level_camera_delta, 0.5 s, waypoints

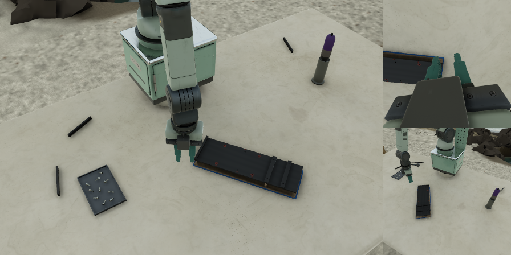R -25 802 665, 0 100 1, -100 0 8, 28. Camera 898, -1 72 69, 100 1 0

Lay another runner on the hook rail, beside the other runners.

R304515501500475500500
